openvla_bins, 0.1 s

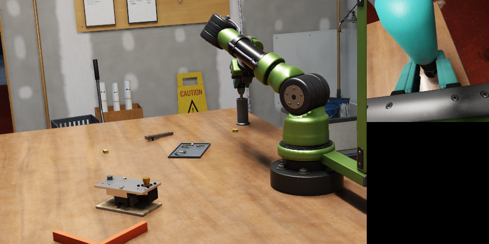R 200 -135 1964, -5 45 89, 99 -8 10, 30. Camera 455, -7 -97 -22

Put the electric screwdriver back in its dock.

128 132 129 128 128 128 0
